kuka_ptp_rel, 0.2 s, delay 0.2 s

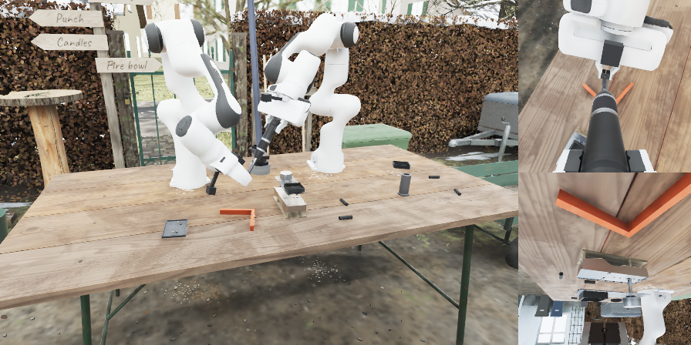R joints -36 10 42 138 46 52 46, 503 -222 169, -17 65 -74, -97 -25 0, 2. L joints 44 1 4 127 35 26 -45, 470 -99 336, 15 -54 -83, -91 -40 10, 33. Camera 1521 -467 575, -90 27 -34, 29 96 0

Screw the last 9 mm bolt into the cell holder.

R: GRIP(0.0)
L: PTP_REL {A1 -0.07, A2 0.10, A3 0.03, A4 -0.11, A5 0.64, A6 -0.06, A7 15.89}
L: GRIP(23.1)
